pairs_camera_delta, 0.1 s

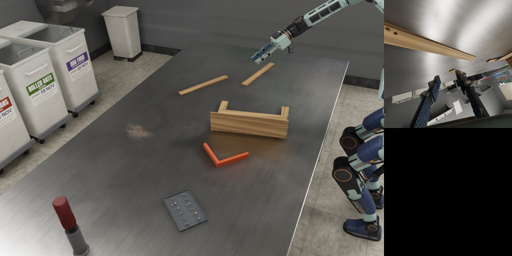R 353 -374 1793, -78 60 17, 19 49 -85, 47. Base. Camera 859, -6 -80 -59

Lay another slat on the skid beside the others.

position x=-48 y=+16 z=-7 rotation rx=+1.3 ry=-4.9 rz=-2.8 | base forward=+0 left=+0 turn_left=+0.0
